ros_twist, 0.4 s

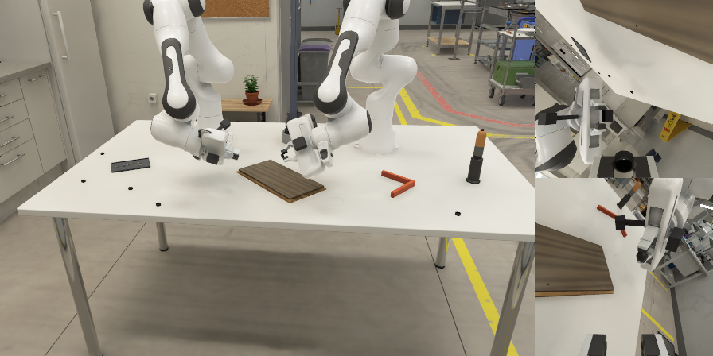R 545 -142 911, -1 95 -32, 68 24 70, 27. L 539 25 912, 0 -91 -42, 65 32 -69, 15. Camera 1842 160 1439, -90 -14 -42, -14 99 -3

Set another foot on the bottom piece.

right_twist: {linear: {x: 0.054, y: -0.137, z: -0.054}, angular: {x: -0.67, y: -0.07, z: 0.04}}
right_gripper: {position: 0.027}
left_twist: {linear: {x: -0.003, y: 0.048, z: -0.028}, angular: {x: 0.68, y: 0.10, z: 0.08}}
left_gripper: {position: 0.009}
